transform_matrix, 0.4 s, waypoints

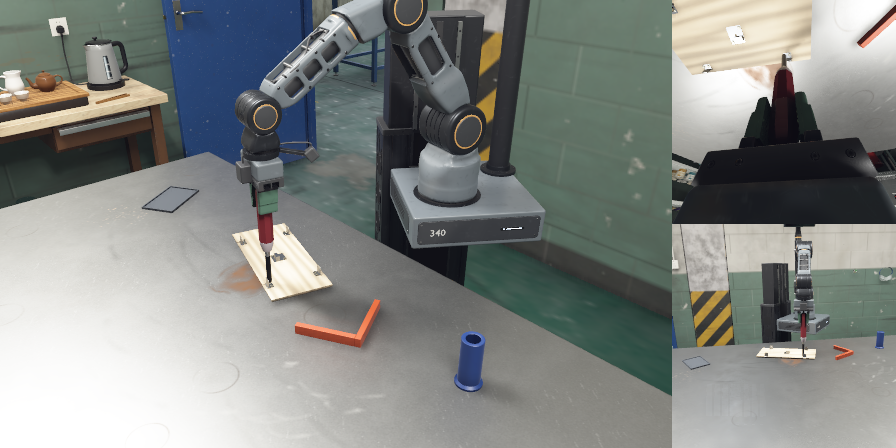R 239 -424 963, -1 -1 -100, 93 36 -1, 28. Base. Camera 1313 -374 1477, -88 8 -47, 9 100 -2
matrix: -0.363 0.932 -0.012 0.239 0.932 0.363 -0.010 -0.424 -0.005 -0.014 -1.000 0.963; gripper: 0.028
base: 0.000 0.000 0.000

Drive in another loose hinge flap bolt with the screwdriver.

matrix: -0.355 0.935 0.004 0.237 0.935 0.355 0.006 -0.424 0.004 0.006 -1.000 0.963; gripper: 0.000
